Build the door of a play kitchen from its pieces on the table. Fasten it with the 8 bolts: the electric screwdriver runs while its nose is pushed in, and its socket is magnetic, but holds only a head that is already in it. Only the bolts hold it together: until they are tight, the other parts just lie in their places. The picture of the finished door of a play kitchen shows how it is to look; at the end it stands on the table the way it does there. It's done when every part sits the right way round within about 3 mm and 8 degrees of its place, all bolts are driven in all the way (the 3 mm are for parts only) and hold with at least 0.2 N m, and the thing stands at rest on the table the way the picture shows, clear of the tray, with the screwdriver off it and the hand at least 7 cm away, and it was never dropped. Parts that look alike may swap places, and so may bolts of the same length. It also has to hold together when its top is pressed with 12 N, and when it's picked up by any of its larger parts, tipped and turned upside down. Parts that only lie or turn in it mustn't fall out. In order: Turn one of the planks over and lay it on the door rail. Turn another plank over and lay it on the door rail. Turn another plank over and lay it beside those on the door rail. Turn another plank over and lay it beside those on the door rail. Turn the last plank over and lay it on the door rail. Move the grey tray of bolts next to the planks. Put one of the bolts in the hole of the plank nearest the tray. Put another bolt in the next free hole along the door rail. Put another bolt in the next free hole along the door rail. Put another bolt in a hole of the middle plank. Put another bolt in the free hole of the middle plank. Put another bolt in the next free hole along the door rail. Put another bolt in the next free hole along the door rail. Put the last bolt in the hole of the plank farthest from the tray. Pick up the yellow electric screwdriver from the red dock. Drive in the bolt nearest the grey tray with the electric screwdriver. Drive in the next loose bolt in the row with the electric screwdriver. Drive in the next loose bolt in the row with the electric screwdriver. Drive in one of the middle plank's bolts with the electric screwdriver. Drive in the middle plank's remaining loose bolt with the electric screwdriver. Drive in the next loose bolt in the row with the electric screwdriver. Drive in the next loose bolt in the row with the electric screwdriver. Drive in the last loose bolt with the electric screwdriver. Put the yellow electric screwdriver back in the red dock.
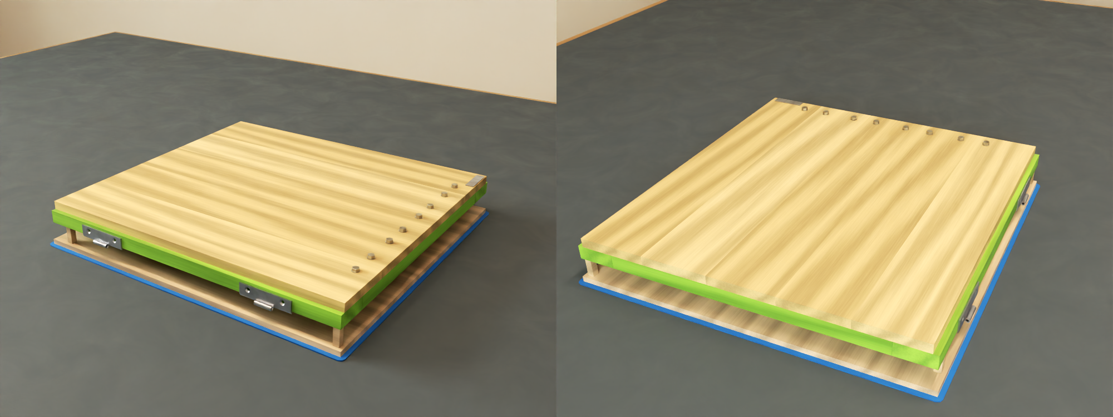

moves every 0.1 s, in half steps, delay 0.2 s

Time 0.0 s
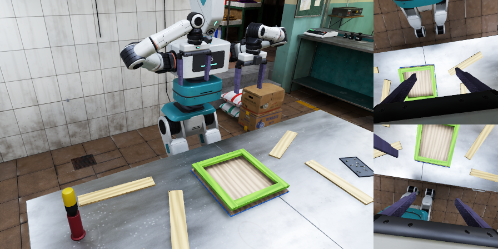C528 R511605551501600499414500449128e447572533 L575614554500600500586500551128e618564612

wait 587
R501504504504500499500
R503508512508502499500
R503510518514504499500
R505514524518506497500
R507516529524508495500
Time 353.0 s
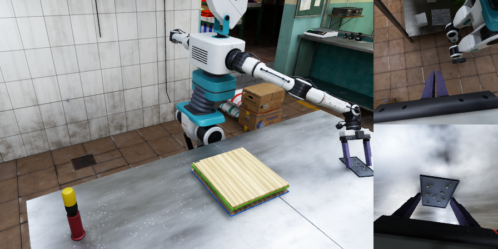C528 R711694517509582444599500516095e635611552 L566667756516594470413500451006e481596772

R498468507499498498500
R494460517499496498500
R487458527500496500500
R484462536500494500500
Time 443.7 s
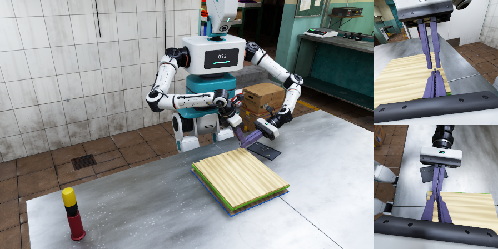C528 R570667528547586519539500408012e469624539 L568675528418544463460501591002e653628619

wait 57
R500502500
R500508500
R500512500500498500500
R500512500
R500510500
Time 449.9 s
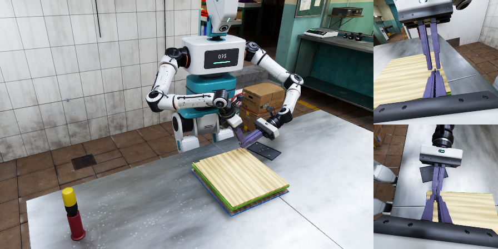C528 R570668528547586520539500408012e469624539 L568675528418544463460501591002e653628619

hold
hold
R500500500500500500497
hold
hold
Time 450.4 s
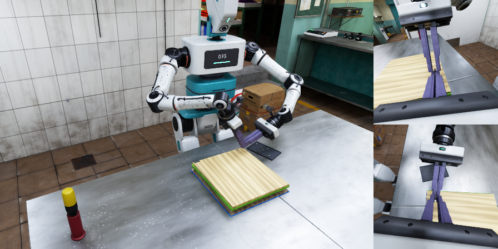C528 R570670528547586520540500408012e469625540 L568675528418544463460501591002e653628619

R500500500500500500497
hold
hold
hold
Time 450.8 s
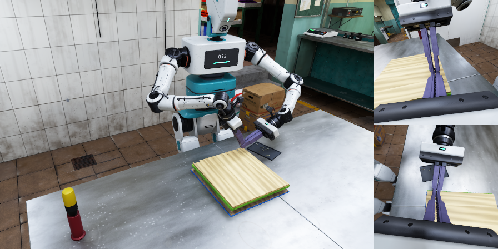C528 R570670528547586520540500408006e469625540 L568675528418544463460501591002e653628619

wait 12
L500500500500500500514
L500500500500500500507
hold
hold
L500500500500500500496
L500500500500500500497
hold
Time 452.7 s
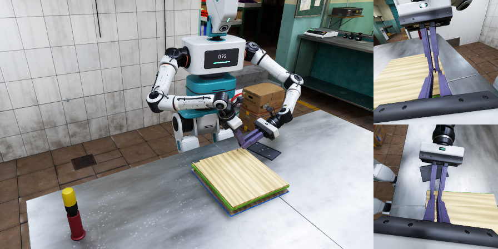C528 R570670528547586520540500408006e469625540 L568675528418544463460501591008e653628619

hold
hold
hold
R500498500
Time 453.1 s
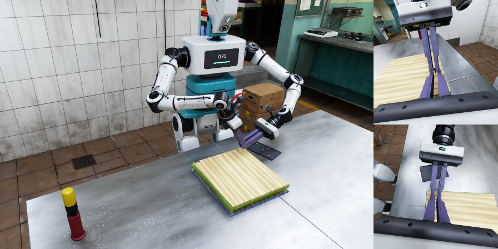C528 R570670528547586520540500408006e469625540 L568675528418544463460501591008e653628619

R501484502 L509496505
R501468502 L521490509
R500474500498506501500 L527486513
R497494499499514503500 L527486513502500499503e519482514
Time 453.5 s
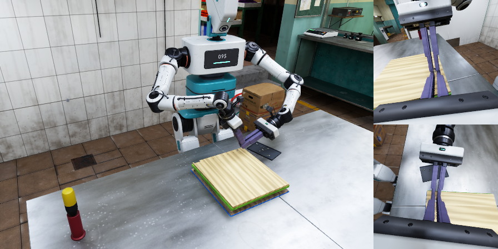C528 R570668528547586520540500408006e470624539 L570675529418544463460501591008e655627621

R493512498500528504500e482498503 L519490510506498500503
R488520498500542504500 L513498506512496502503
R487522499500552504500 L511504506526488505503
R487524499500558504500 L516508509540480508497
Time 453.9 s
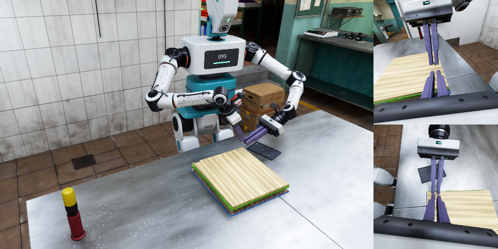C528 R569667528547587512525500403006e466623540 L575672531419545464458498591009e657624623

R485522500499560503500 L520508512549476509500
R482522498499560498500 L520508513552472507500
R485524500499556496500 L520508513552470507500
R487524499498552494500 L523510515552470507500
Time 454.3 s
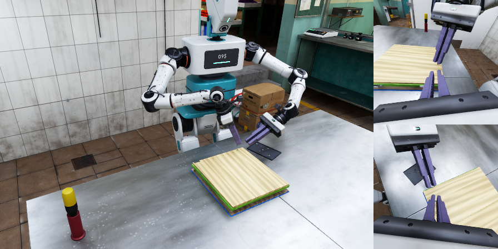C528 R566671527546588493487499401006e463626542 L578673533421550466448473581011e659620622

R491522499498542494500 L523510515552468507500
R494522500499526496500 L521508515550466506500
R496518501499512498500 L521508515549464504500e506456493
R498510501 L521510515549464504500
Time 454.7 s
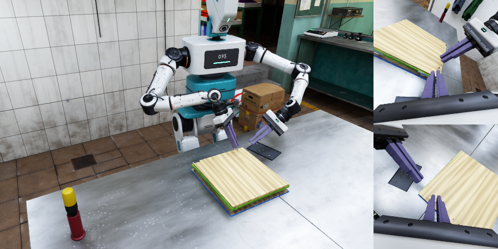C528 R563677527543586473449499414006e461632546 L583675536426560470433441545006e662610622

R500506500 L520510513547464505500
L521512515547462505500
L523508515546460503500
L521508515546460503500
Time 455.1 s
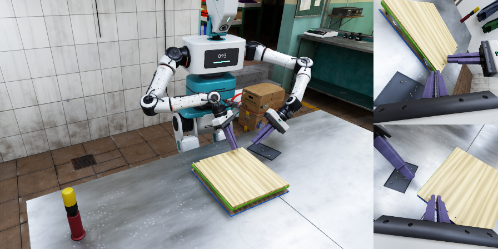C528 R563679527542586472446499416006e460633547 L588677539432568473429429502006e663602620

L520508513546458503500
R500500500500502500500 L521508515544456502500e494456485
L521508515543456500500
L521508515541456501500
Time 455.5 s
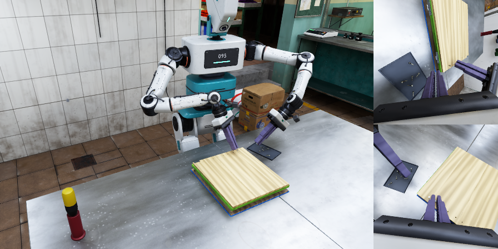C528 R563679527542586472446499416006e460633547 L592679542437574477436434461006e662596619

R500500500 L523510515540454499500
L523508515540454499500e493474492
L521506515538454498500e498490501
L519508516538452498500e501498504
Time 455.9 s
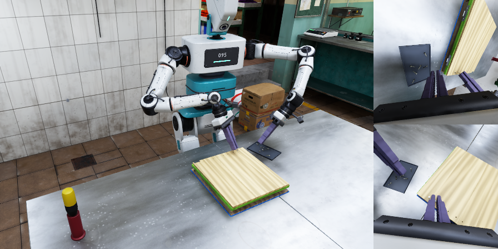C528 R563679527542586471445499416006e461633547 L598681545445581481460454420006e661586616

L521506515537450496500e501496502
L523508515535450497500e501498502
L520510513531452496500e501502502
L520510512528456495500e500500500
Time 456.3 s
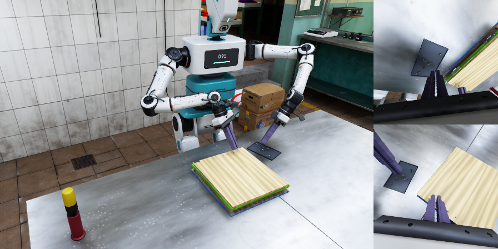C528 R563679527542586471445499416006e461633547 L602683549453587486493480402006e661585617

L514510509520468496500
L509508505513480499500e500506500
Re499496498 L505506502506490500500
Le503504501
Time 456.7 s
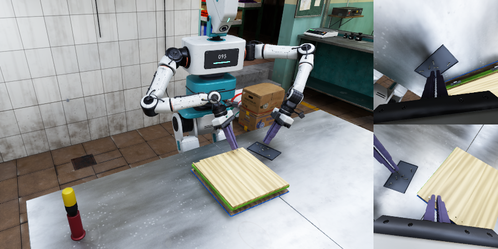C528 R563679527542586471445499416006e461633547 L606685551458590489519497402006e661585617

hold
hold
hold
hold
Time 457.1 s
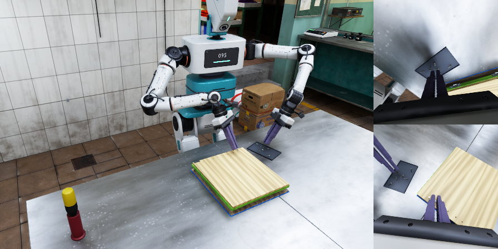C528 R563679527542586471445499416006e461632547 L607686551459590489524499403006e661586617

hold
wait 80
L500502500
R500504500 L498510501
R500506500 L498520501502500499500
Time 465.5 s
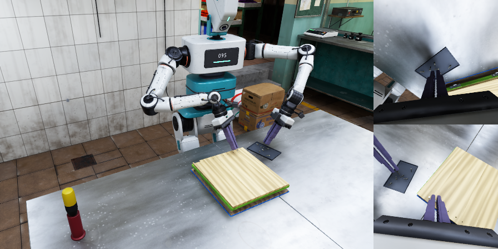C528 R563679527542586471445499416006e461632547 L607686551459590489524499403006e661586617

R501506502 L497530499
R501506502 L497534499
R500506500 L499528498
R500506500 L500518500500498500500
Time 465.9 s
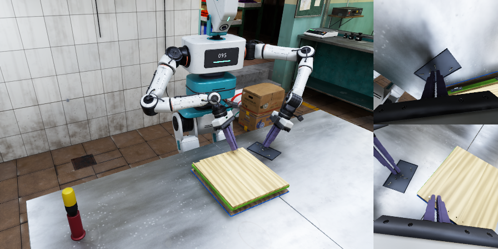C528 R563680528542586471445499416006e460632547 L606692551459591490524500403006e660590615

R498504501 L500510500
R498504501 L502508499
hold
L502504499
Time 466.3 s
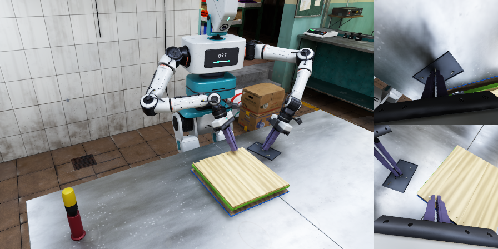C528 R563681528542586471445499416006e460633548 L606694551459591490524500403005e660591614

hold
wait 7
R498502501 L502504499499500498497
R498506501
R500510500503500501506
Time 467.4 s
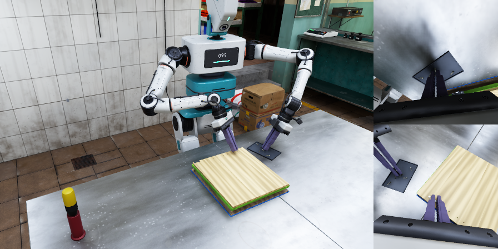C528 R563681528543586471445499416006e460633548 L606694551459591490524500403005e660591614

hold
hold
hold
hold
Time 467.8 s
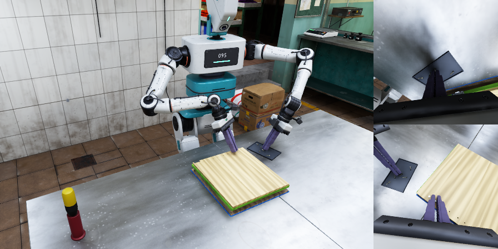C528 R563683527542586472445499416006e460633548 L606694551459591490524500403002e660591614

R500500500 L500504500500500500506
hold
hold
hold
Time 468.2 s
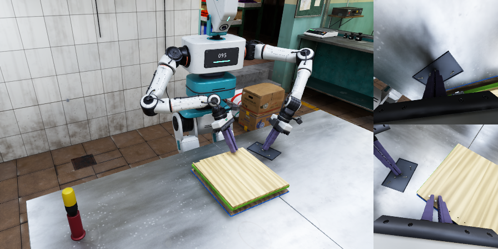C528 R563683528542586472445500416012e460633548 L606694551459591490524500403002e660591614

hold
hold
R502494499
R502486499
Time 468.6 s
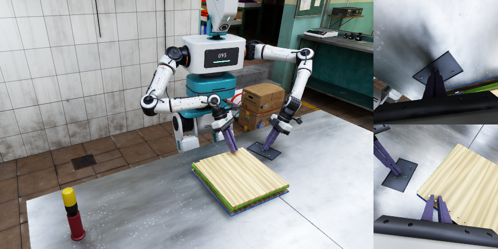C528 R563683528542586472445500416012e460633548 L606694551459591490524500403002e660591614

R500482500
R499482498 L500502500
R501482497500496500500 L500490500
R504480500500490500500 L498476501500502500500
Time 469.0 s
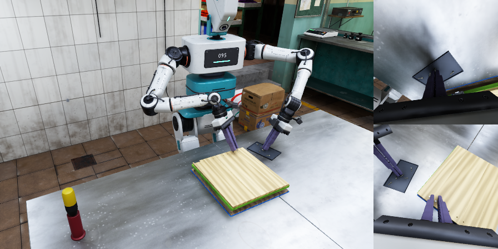C528 R563679528542586472445499416012e461632547 L606694551459591490524500403002e660591614

R507476502500476500500 L495462498494512500500
R509472501503460501500 L488456492487524501500
R513472499504448499500 L482466488479536502500
R515474500503440497500 L477484485472546505500
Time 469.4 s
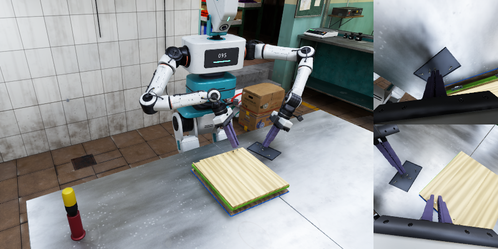C528 R564675528545586478457500410012e460630546 L605688550459590489518496402002e661589616

R515474500502438493500 L474492484467552504500
R515474500501440491500 L474494482467552502500
R513474501501442487500 L474492482464552501500
R516476502500444485500 L474492484461552500500
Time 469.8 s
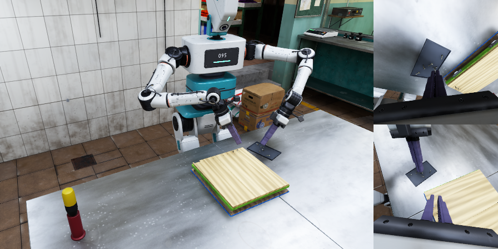C528 R567668528553585505506502400012e460623542 L599684547452586486479473406002e662593617

R512488502499456487500 L474492484461550500500
R507500502499472492500 L474494482461550500500
R503508501499486496500 L474494482459550499500
R500510500 L474494482459548499500
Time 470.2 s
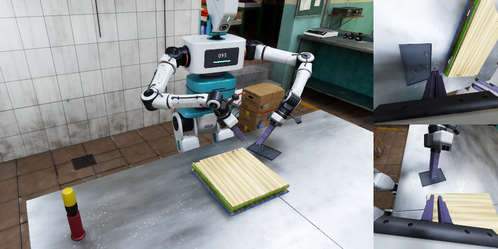C528 R570665528556579523538500407012e464623541 L593682543445582482447449433002e662599618

R500508500 L474492482458546497500
R500504500500500500500 L474492482458546497500
L472494483455546496500
L472494483455544496500
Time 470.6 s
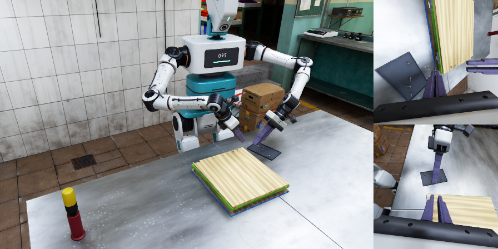C528 R570667528556579524540500408012e464624541 L587681539439576478428435474002e661605618

L474492482454544497500
L476492484453544495500
L474494482452542493500
L471494481452540493500
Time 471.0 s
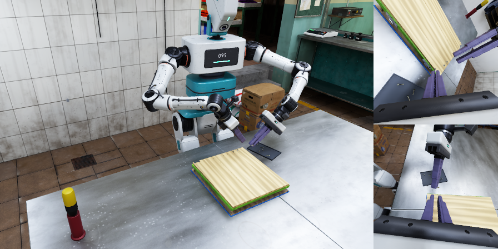C528 R570667528556579524540500408012e464624541 L582679536434571475425436517002e660610618

L472494483452540493500
L476492484450538492500
L476492484450538492500e488522498
L474492484450536492500
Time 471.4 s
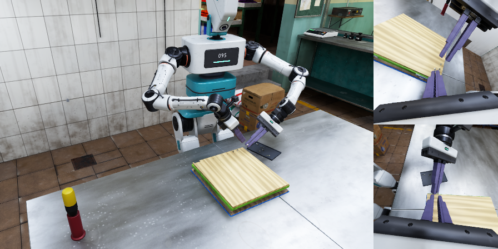C528 R570667528556579524540500408012e464624541 L576678532429564470436458564002e657618617

L474492482450534492500
L477494485453532491500
L483494490465522492500
L489496494477514496500
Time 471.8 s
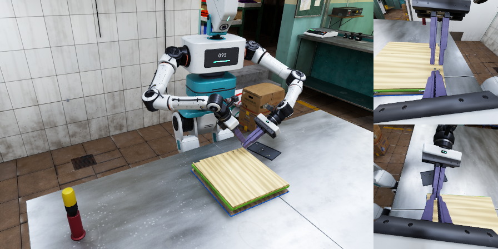C528 R570667528556579524540500408012e464624541 L570676529424557468455490589002e653623617

hold
hold
L500500500500500500500
hold
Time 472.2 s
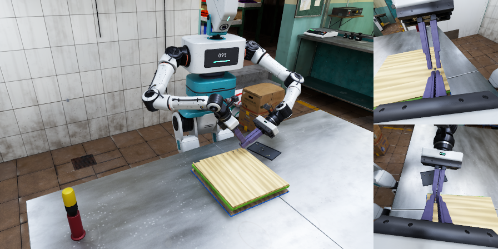C528 R570667528556579524540500408012e464624541 L569676528423555467460500592002e653625617

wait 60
R500508500
R499514498499500498500
R499514498
R499510498
hold
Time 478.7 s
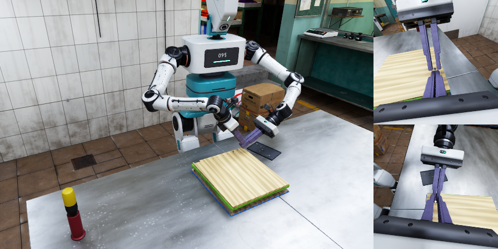C528 R570669528557579524540499408012e464625542 L569676528423555467460500592002e653625617

hold
R501500502500500500497
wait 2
R500500500
R500500500500500500497
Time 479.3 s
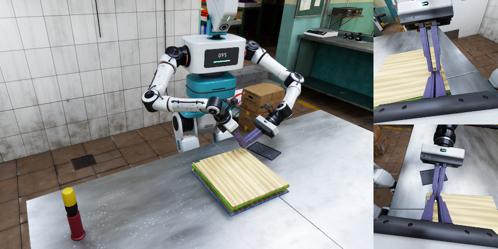C528 R570670528557579524540499408012e464625542 L569676528423555467460500592002e653625617

hold
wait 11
L500500500500500500514
L500500500500500500507
hold
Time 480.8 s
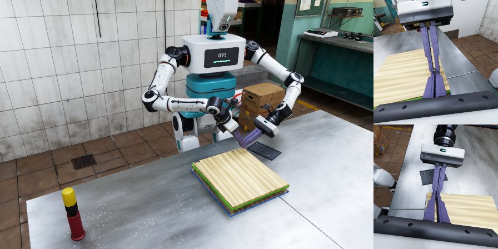C528 R570670528557579524540499408006e464625542 L569676528423555467461500592002e653625617

hold
hold
hold
hold
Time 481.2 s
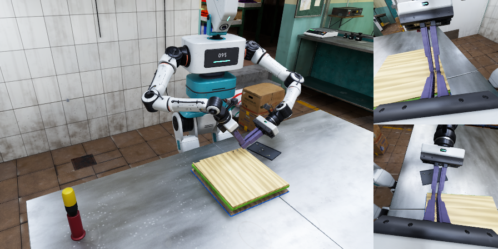C528 R570670528557579524540499408006e464625542 L569676528423555467461500592008e653625617

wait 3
R500498500
R500482500 L510494503
R500466500 L521486509
R497476499500506500500 L526480511
R493496498499514503500 L526482511499500498503
R485512495500530504500 L521492511500502494503
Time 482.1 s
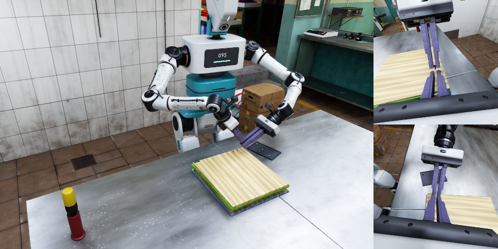C528 R570665528557579523539499408006e463624541 L572674530423555467460500592008e655624619

R480518493500544506500 L518504512500504485503
R473522491500554506500 L528518521500508468503
R471522492500558504500 L543524533502512452497
R470522490498560501500 L550526540504516445500
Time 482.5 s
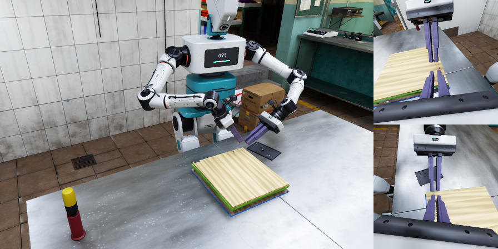C528 R567667527558581511519500402006e458624543 L576673532426559468462503592011e657621620

R468522491497560497500 L552526544505518442500
R468522491498556494500 L554528545508518439500
R473522491500552494500 L554526545511520440500
R479522491500540496500e491518514 L557522546513522441500e479452459
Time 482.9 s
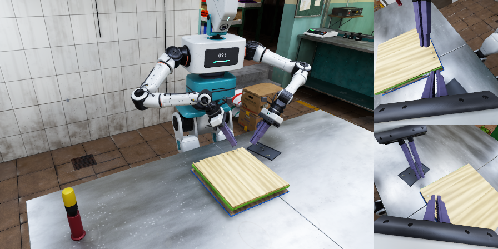C528 R559673525556581481470498405006e448627550 L588679541456587477478514596006e659605616

R487520494499526496500 L559520546516522442500
R495516498 L554518543517522446500
R498512501 L545516538517520450500
R500506500500500500500 L533514528514514464500
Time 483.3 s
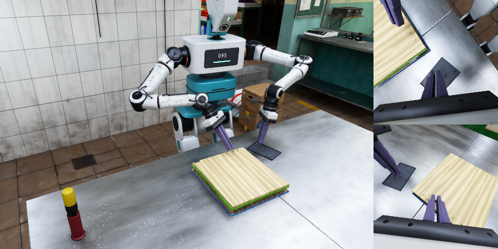C528 R555677523552579467447499415006e447630553 L599683550490599488497512599006e656598610

R500502500 L519510516509508479500
L509506507505504490500
hold
hold
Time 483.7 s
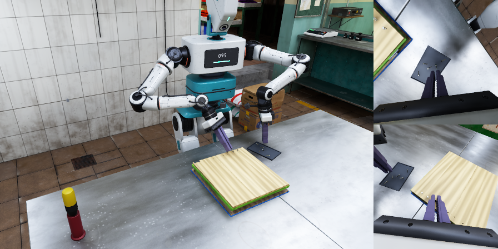C528 R555678524552579466446499416006e447631553 L607686556517598497510501599006e650595602

hold
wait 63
R500504500 L502508499
R500508500 L502518499500502500500
R501508502 L500530500
